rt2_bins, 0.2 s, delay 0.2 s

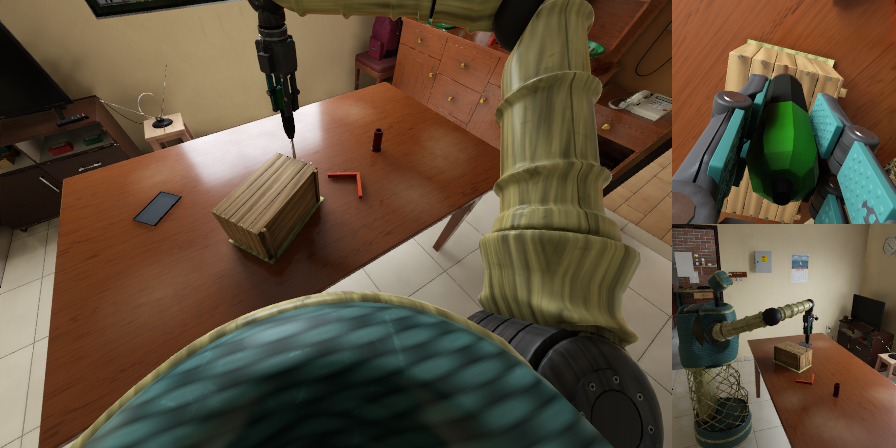R 786 -71 347, 1 1 -100, -75 -66 -1, 31. Base. Head -16 54. Camera 120 -21 676, 56 -17 -81, -28 -96 0

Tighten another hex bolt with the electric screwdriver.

0 128 128 128 128 128 128 206 128 128 128 128 128
